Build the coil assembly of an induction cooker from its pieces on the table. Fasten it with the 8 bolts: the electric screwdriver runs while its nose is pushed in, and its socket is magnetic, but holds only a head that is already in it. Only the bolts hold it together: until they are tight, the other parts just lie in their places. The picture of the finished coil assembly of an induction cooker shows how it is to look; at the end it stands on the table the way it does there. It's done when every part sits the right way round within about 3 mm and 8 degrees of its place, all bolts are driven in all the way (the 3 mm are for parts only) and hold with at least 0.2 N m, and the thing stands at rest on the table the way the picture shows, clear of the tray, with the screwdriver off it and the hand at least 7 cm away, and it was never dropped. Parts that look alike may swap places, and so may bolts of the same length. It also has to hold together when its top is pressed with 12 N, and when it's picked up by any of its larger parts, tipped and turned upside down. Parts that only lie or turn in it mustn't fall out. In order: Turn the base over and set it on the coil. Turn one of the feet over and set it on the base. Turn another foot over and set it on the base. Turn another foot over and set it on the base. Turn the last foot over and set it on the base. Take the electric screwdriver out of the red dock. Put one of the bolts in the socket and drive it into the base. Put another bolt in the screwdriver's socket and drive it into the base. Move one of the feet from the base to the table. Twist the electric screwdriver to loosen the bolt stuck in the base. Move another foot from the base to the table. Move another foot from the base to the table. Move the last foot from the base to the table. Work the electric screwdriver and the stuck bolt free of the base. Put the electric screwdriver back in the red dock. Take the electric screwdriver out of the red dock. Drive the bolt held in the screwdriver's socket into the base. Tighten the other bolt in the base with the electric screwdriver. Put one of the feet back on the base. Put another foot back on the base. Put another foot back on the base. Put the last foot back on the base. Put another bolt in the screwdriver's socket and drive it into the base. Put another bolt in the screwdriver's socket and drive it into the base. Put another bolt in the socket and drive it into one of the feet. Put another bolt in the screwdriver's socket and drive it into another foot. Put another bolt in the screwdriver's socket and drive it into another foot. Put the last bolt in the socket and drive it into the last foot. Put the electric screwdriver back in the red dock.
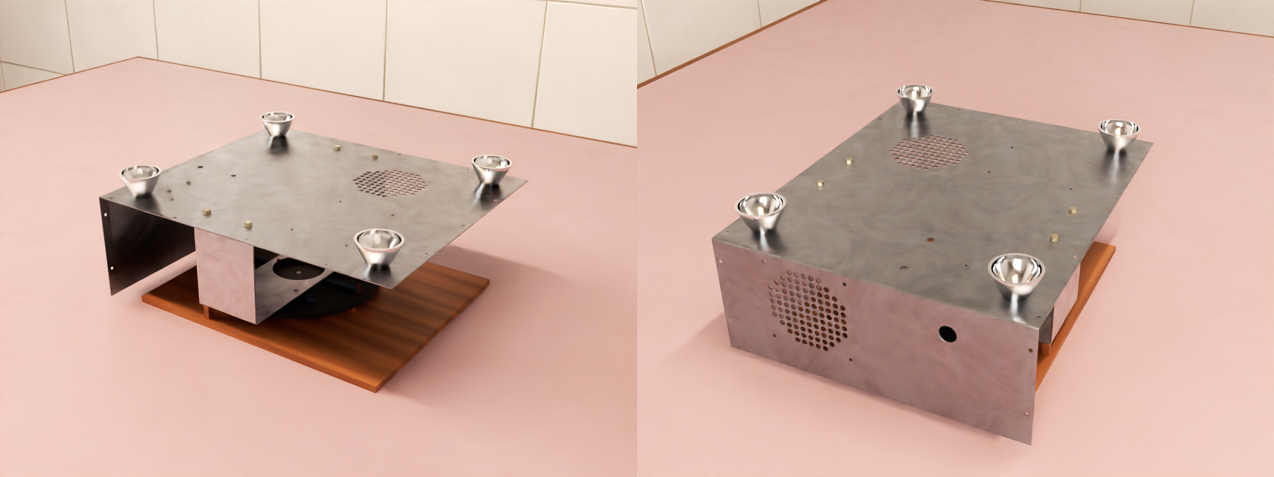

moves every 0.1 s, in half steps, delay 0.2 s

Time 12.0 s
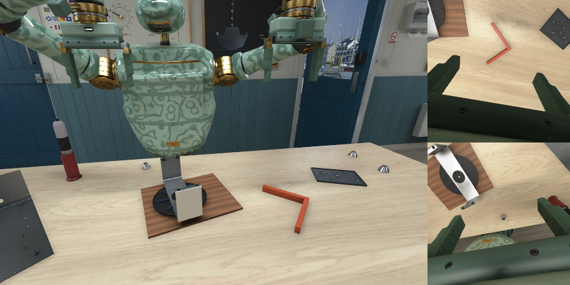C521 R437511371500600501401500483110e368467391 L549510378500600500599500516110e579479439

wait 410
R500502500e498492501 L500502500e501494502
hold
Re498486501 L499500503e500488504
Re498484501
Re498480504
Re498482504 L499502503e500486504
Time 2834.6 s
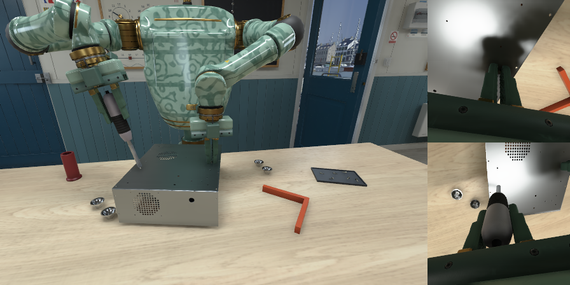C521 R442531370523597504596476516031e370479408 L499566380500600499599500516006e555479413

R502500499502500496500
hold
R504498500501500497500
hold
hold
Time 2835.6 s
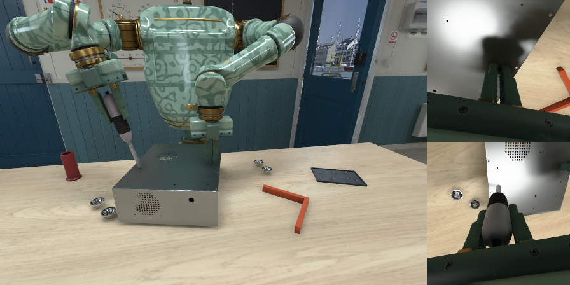C521 R442531370524597505596476515031e370480408 L499566380500600500599500516006e555479413

hold
hold
hold
hold
hold
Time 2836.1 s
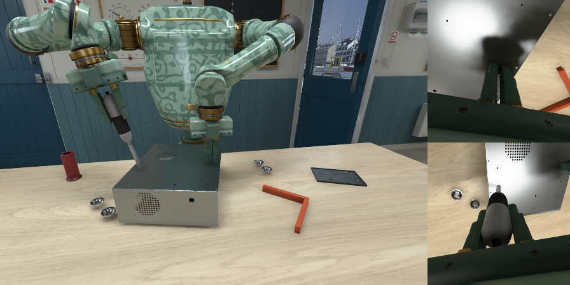C521 R442531370524597504596476515031e370480408 L499566380500600500599500516006e555479413

hold
hold
R503496498
R502496499
R502494499
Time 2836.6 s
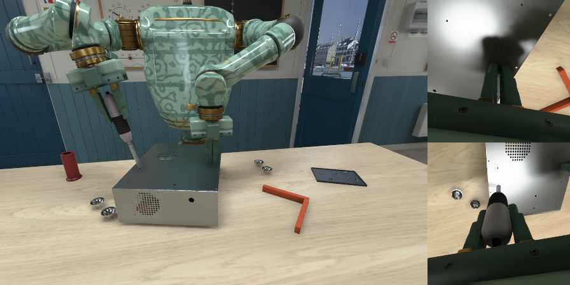C521 R442531370524597505596476515031e370479407 L499566380500600500599500516006e555479413

hold
R503496498
R502496499
R502494499
hold
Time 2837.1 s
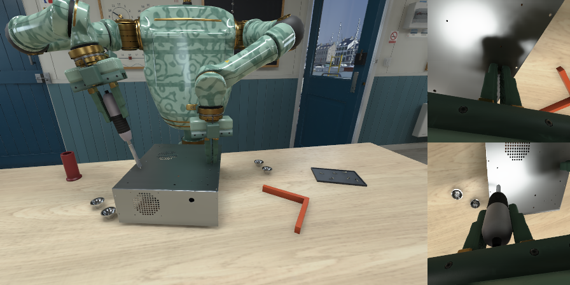C521 R442530370524597504596476515031e369479408 L499566380500600500599500516006e555479413

R504496500
R502496499
hold
R499494498
hold
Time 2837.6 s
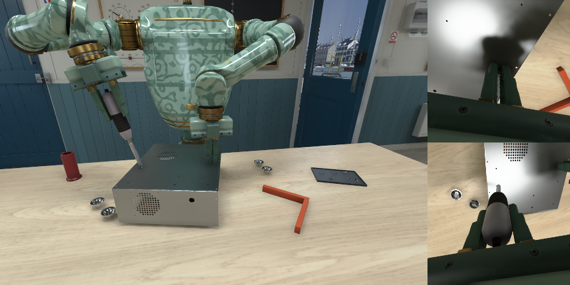C521 R442529370525597505596475515031e369479408 L499566380500600499599500516006e555479413

hold
hold
hold
hold
Re504510500
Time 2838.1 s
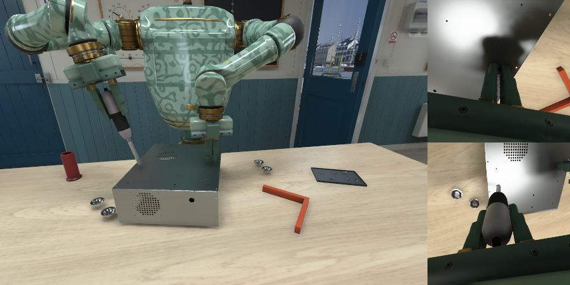C521 R442529370525597505596475515031e369479408 L499566380500600499599500516006e555479413

hold
hold
hold
hold
hold
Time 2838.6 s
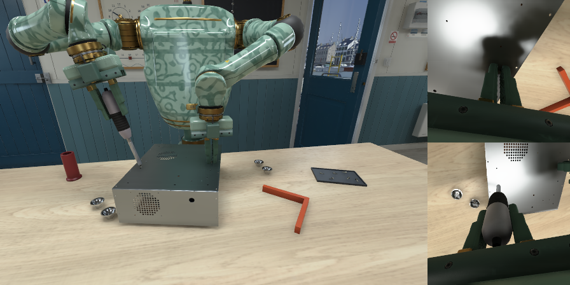C521 R442529370525597505596475515031e369480408 L499566380500600499599500516006e555479413

hold
hold
hold
hold
hold
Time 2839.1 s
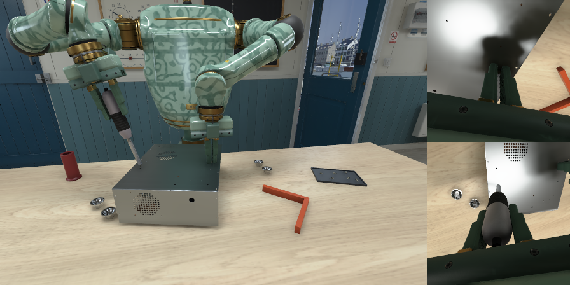C521 R442529370525597505596475515031e369480408 L499566380500600499599500516006e555479413

hold
hold
hold
hold
hold
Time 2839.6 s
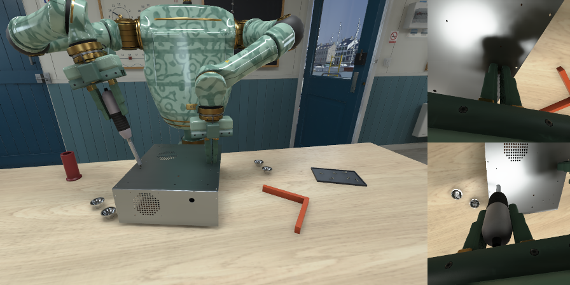C521 R442529370525597505596475515031e369480408 L499566380500600499599500516006e555479413

hold
hold
hold
hold
hold
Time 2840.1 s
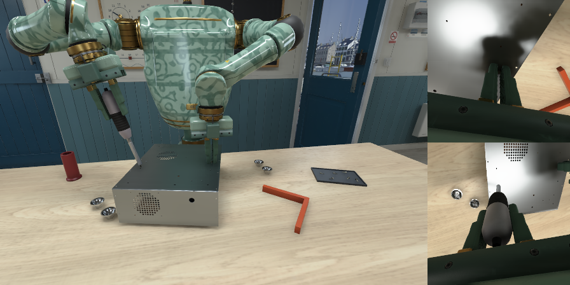C521 R442529370525597505596475515031e369480408 L499566380500600499599501516006e555479413

hold
hold
hold
hold
hold
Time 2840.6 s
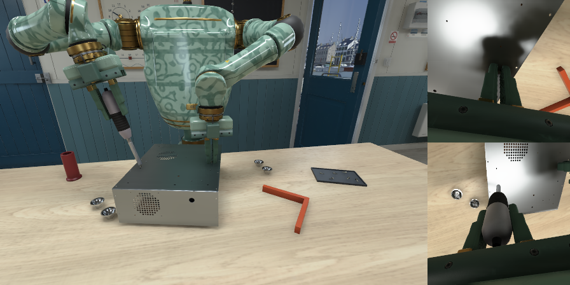C521 R442529370525597505596475515031e369480408 L499566380500600499599501516006e555479413

hold
hold
hold
hold
hold
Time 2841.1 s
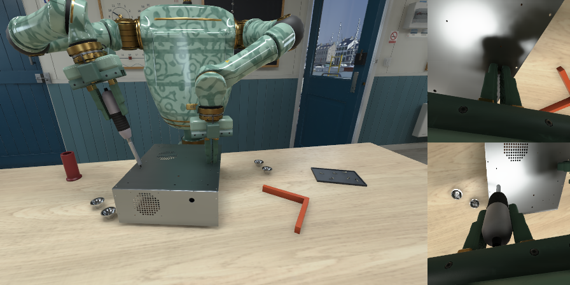C521 R442529370525597505596475515031e369480408 L499566380500600499599500516006e555479413

hold
hold
hold
hold
hold
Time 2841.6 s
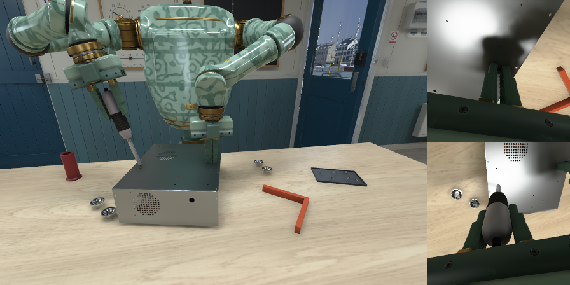C521 R442529370525597505596475515031e369480408 L499566380500600499599501516006e555479413

hold
hold
hold
hold
hold
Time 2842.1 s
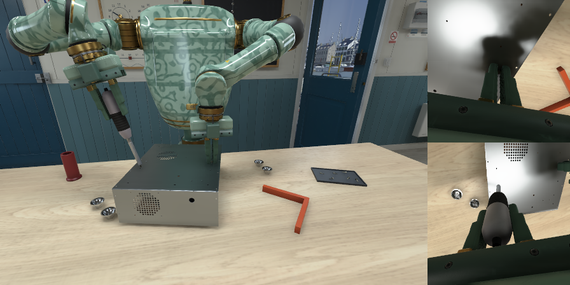C521 R442529370525597505596475515031e369480408 L499566380500600499599501516006e555479413

hold
hold
hold
hold
hold
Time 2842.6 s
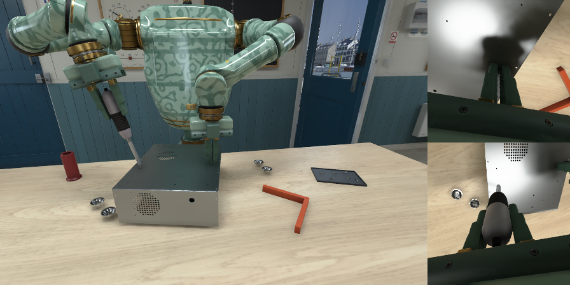C521 R442529370525597505596475515031e369480408 L499566380500600499599501516006e555479413

hold
hold
hold
hold
hold
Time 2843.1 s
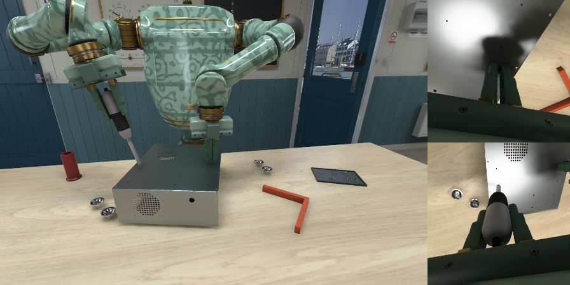C521 R442529370525597505596475515031e369480408 L499566380499600499599501516006e555479413

hold
hold
hold
hold
hold
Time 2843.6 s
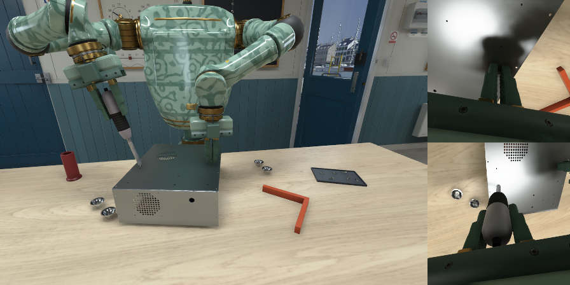C521 R442529370525597505596475515031e369480408 L499566380500600499599501516006e555479413

hold
hold
hold
hold
hold
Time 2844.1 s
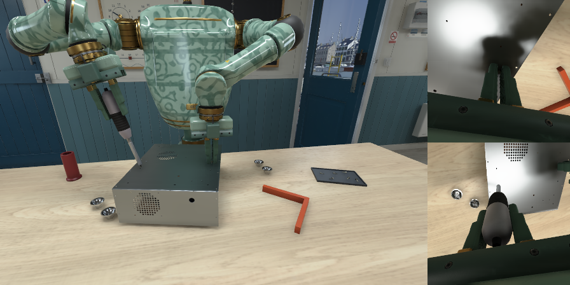C521 R442529370525597505596475515031e369480408 L499566380500600499599501516006e555479413

hold
hold
hold
hold
hold
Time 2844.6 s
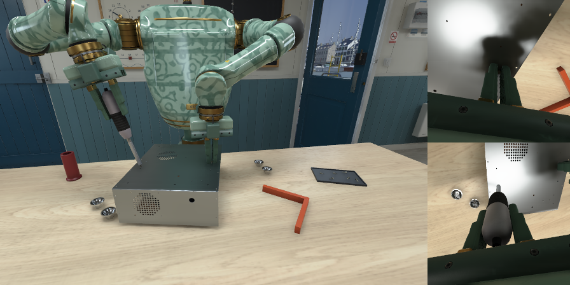C521 R442529370525597505596475515031e369480408 L499566380499600499599501516006e555479413

hold
hold
R502498499
R502496499
R501496497
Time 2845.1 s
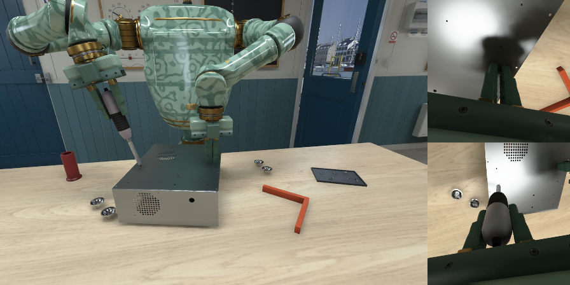C521 R442528370525597505596475515031e369480408 L499566380499600499599501516006e555479413

R501496497
R501496497
R501494497
hold
R500496500
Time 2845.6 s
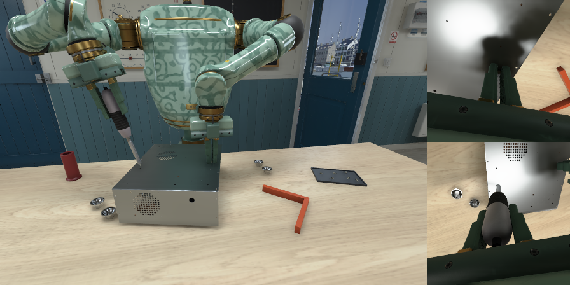C521 R442527369525597505596475515031e369479408 L499566380499600499599501516006e555479413

R500496500
R501496497
hold
hold
hold
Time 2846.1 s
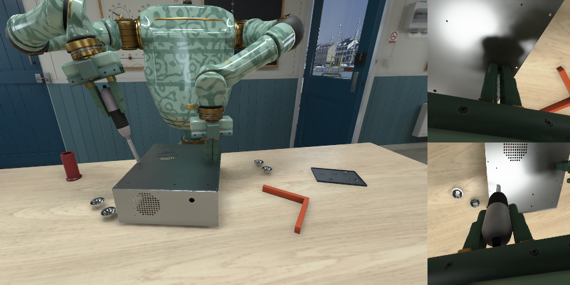C521 R442527369525597505596475515031e369479408 L499566380499600499599501516006e555479413

hold
hold
hold
hold
hold
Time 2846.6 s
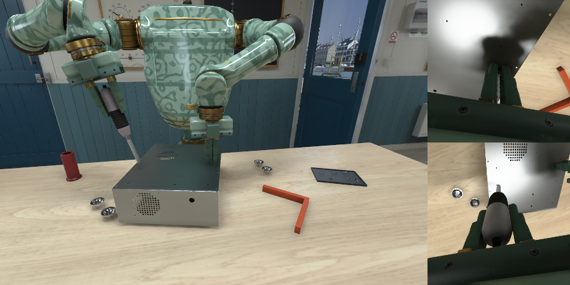C521 R442527369525597505596475515031e369479408 L499566380499600499599501516006e555479413

hold
hold
R502498499
hold
hold
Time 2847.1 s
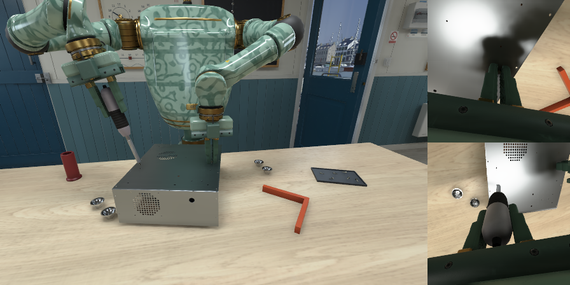C521 R442527370525597505596475515031e369479408 L499566380499600499599501516006e555479413

hold
hold
hold
hold
hold
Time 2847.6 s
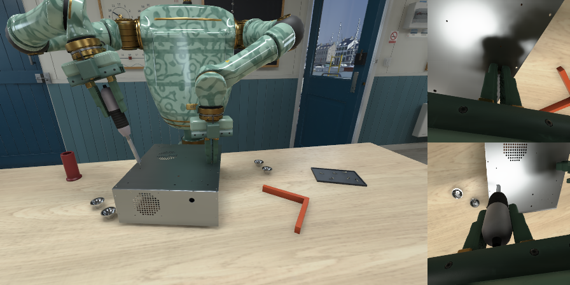C521 R442527370525597505596475515031e369479408 L499566380499600499599501516006e555479413

hold
hold
hold
hold
hold
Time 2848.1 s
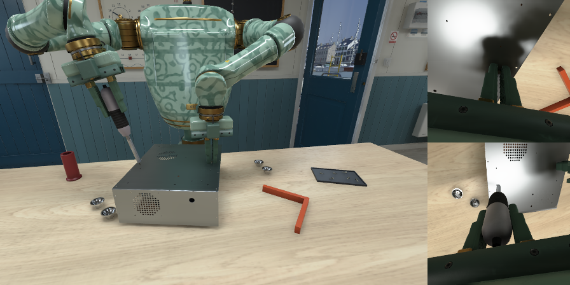C521 R442527370525597505596475515031e369479408 L499566380499600499599501516006e555479413

hold
hold
hold
hold
hold
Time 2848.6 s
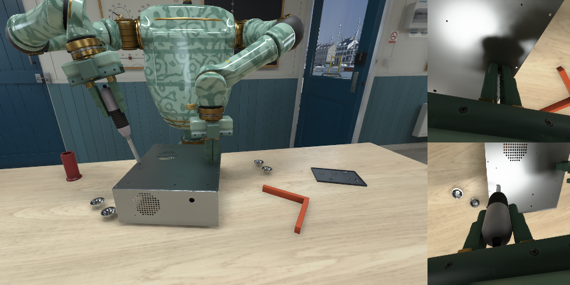C521 R442527370525597505596475515031e369479408 L499566380500600499599501516006e555479413

hold
hold
hold
L508520502
L508518502
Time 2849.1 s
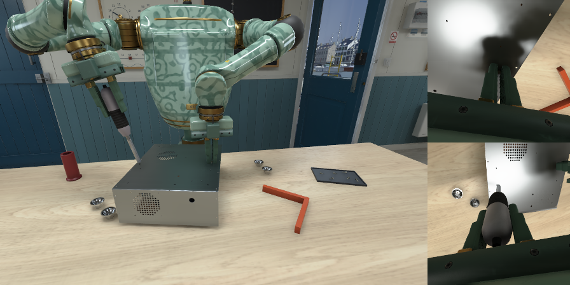C521 R442527370525597505596475515031e369479408 L499566380499600499599501516006e555479413

L508516502
L507514500
L507512500
hold
hold
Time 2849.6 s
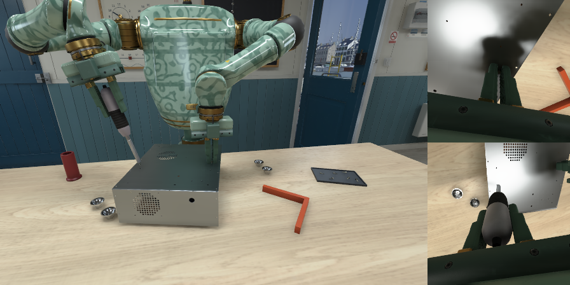C521 R442527369525597505596475515031e369479408 L499566380499600500599501516006e555478413

hold
hold
hold
hold
hold
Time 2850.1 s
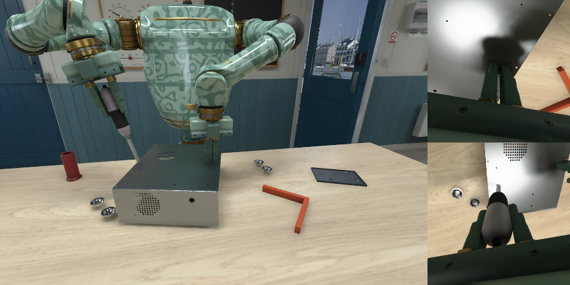C521 R442527369525597505596475515031e369479408 L499566380499600500599501516006e556478413

L507510500499500498512
hold
hold
hold
hold
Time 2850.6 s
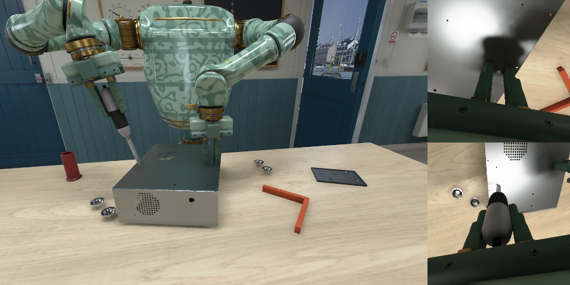C521 R442527369525597505596475515031e369479408 L499566380499600499599501516017e556478413

L507504500
L507496500
L504486500
L500474500
R499498503498500501500 L499466503
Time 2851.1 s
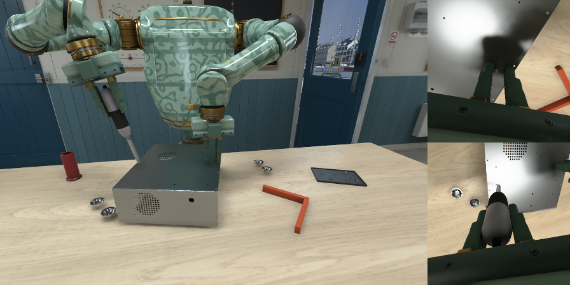C521 R442527369525597505596475515031e369479408 L501564380500600499599500516018e556477413

L499462503
L500464500
L500472500
L500482500
hold
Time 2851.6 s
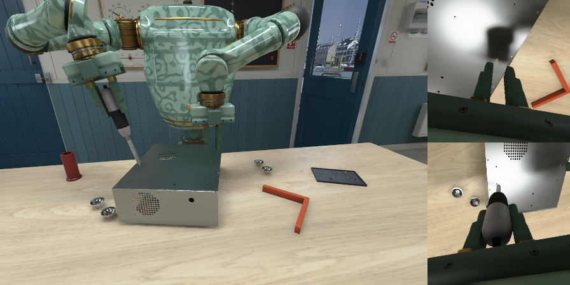C521 R442527369524597504596476516031e369479408 L500555380500600499599500516018e558471413

hold
hold
hold
hold
hold
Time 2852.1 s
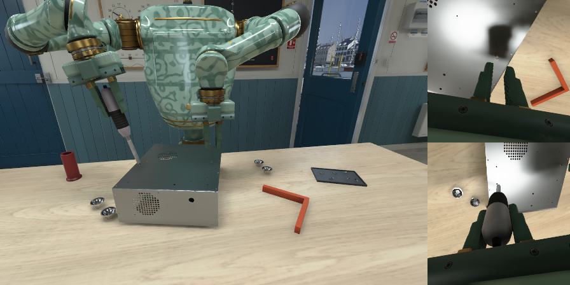C521 R442527369524597504596476516031e369479408 L500555380500600499599500516018e558471413

hold
hold
hold
hold
hold
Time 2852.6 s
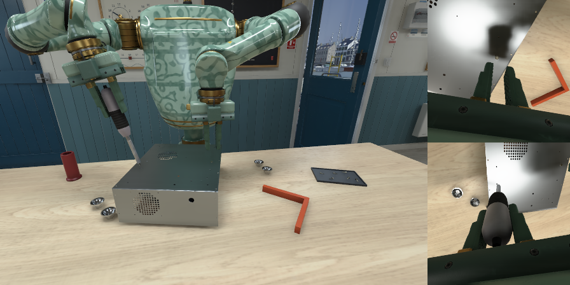C521 R442527369524597504596476516031e369479408 L500555380500600499599500516018e558471413

hold
hold
hold
hold
hold
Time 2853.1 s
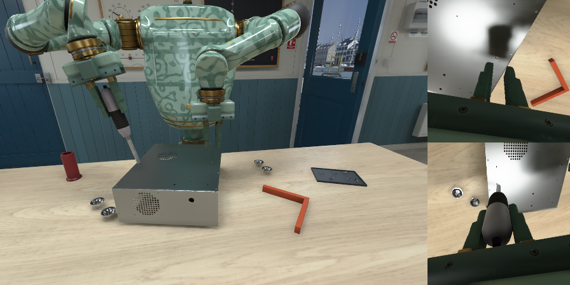C521 R442527369524597504596476516031e369479408 L500555380500600499599500516018e558471413

hold
hold
hold
hold
hold
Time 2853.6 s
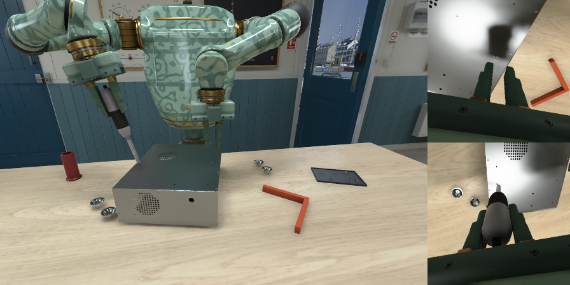C521 R442527369524597504596476516031e369479408 L500555380500600499599500516018e558471413

hold
hold
hold
hold
hold
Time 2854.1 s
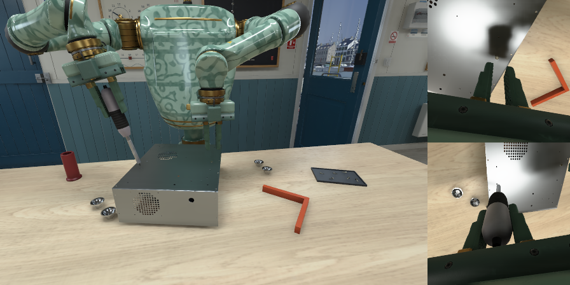C521 R442527369524597504596476516031e369479408 L500555380500600499599500516018e558471413

hold
hold
hold
hold
hold
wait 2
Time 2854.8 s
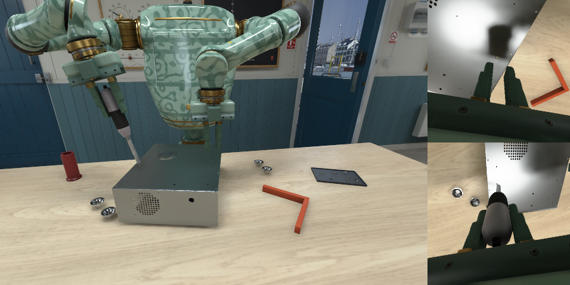C521 R442527369524597504596476516031e369479408 L500555380500600499599500516018e558471413

hold
R501494502501500502500
R504490500500500504500
R511482498499500510500
R516468500499500517500
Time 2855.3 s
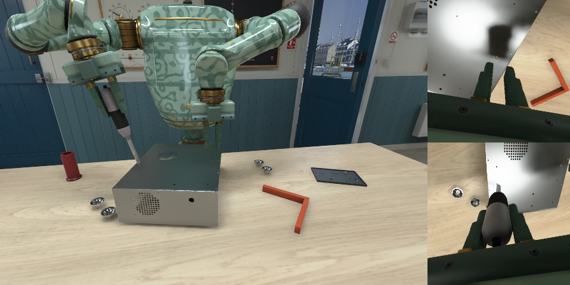C521 R442527369523597505596476515031e370478407 L500555380500600499599500516018e558471413

R520460502499500522500
R523456503500500523500
R521460504499500522500
R514470501498500515500
R508482502501500509500
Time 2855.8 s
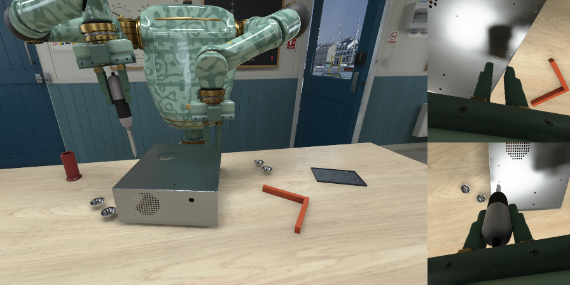C521 R447518369505600504599494516031e381469400 L500555380500600499599500516018e558471413

hold
hold
R500498500
hold
hold
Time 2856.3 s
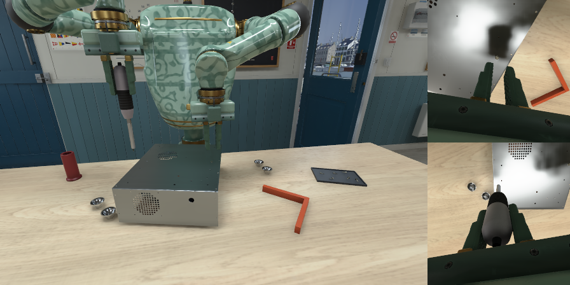C521 R448515369499600504599500516031e384466399 L500555380500600499599500516018e558471413

R501496502498500501500
hold
hold
hold
hold
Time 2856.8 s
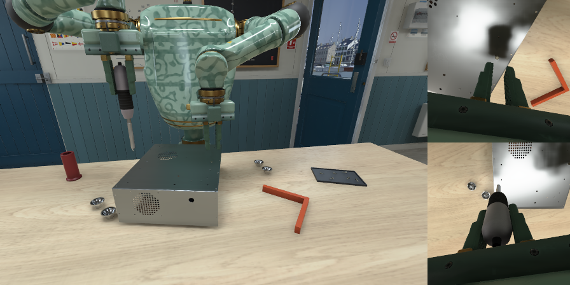C521 R449515369499600503599501516031e384466399 L500555380500600499599500516018e558471413

hold
hold
hold
hold
hold
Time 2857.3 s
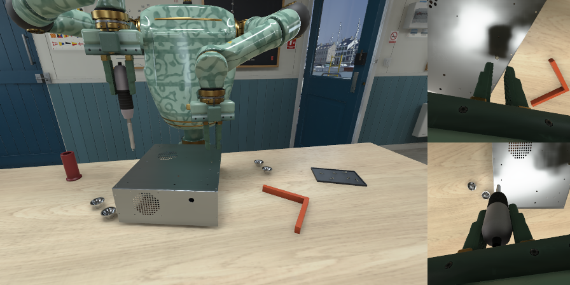C521 R449515369499600503599501516031e384466399 L500555380500600499599500516018e558471413

hold
hold
hold
hold
hold
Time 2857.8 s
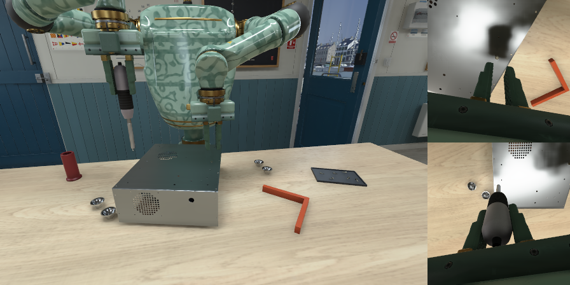C521 R449515369499600503599501516031e384466399 L500555380500600499599500516018e558471413

hold
hold
hold
hold
hold
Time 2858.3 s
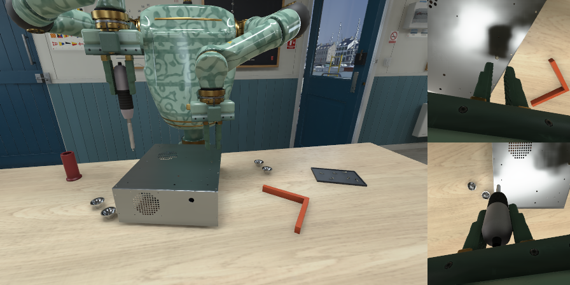C521 R449515369499600503599501516031e384466399 L500555380500600499599500516018e558471413

hold
hold
hold
hold
hold
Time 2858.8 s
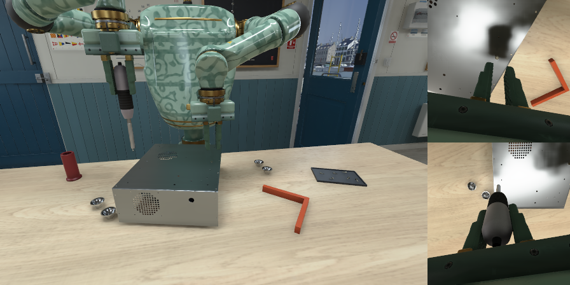C521 R449515369499600503599501516031e384466399 L500555380500600499599500516018e558471413

hold
hold
hold
hold
hold
